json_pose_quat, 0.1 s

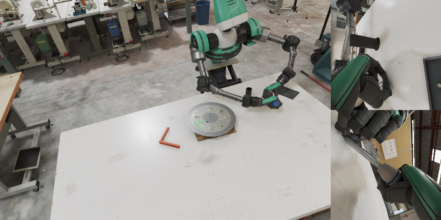R 686 93 41, 61 53 -59, -18 82 55, 0, tips 35 64 103, 20 37 69, 6 35 70, -9 31 65, -21 30 63. L 552 107 0, 47 -25 -85, 46 89 0, 0, tips 18 -39 106, 20 -50 105, 6 -45 63, -10 -43 56, -22 -42 51. Base. Camera 1561 -770 1064, -75 12 -66, 26 96 -13
{"right": {"position": [0.686, 0.093, 0.041], "rotation": [0.339, 0.013, 0.891, 0.303], "gripper": 0.000, "thumb": [0.035, 0.064, 0.103], "index": [0.020, 0.037, 0.069], "middle": [0.006, 0.035, 0.070], "ring": [-0.009, 0.031, 0.065], "little": [-0.021, 0.030, 0.063]}, "left": {"position": [0.552, 0.107, 0.000], "rotation": [0.268, 0.228, 0.934, -0.066], "gripper": 0.000, "thumb": [0.018, -0.039, 0.106], "index": [0.020, -0.050, 0.105], "middle": [0.006, -0.045, 0.063], "ring": [-0.010, -0.043, 0.056], "little": [-0.022, -0.042, 0.051]}, "base": [0.000, 0.000, 0.000]}

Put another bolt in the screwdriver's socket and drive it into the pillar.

{"right": {"position": [0.687, 0.092, 0.044], "rotation": [0.339, 0.017, 0.891, 0.302], "thumb": [0.034, 0.066, 0.102], "index": [0.021, 0.044, 0.057], "middle": [0.006, 0.043, 0.058], "ring": [-0.009, 0.041, 0.052], "little": [-0.021, 0.039, 0.047]}, "left": {"position": [0.554, 0.106, -0.002], "rotation": [0.270, 0.227, 0.933, -0.067], "thumb": [0.018, -0.044, 0.103], "index": [0.020, -0.047, 0.105], "ring": [-0.011, -0.043, 0.056], "little": [-0.021, -0.041, 0.052]}}
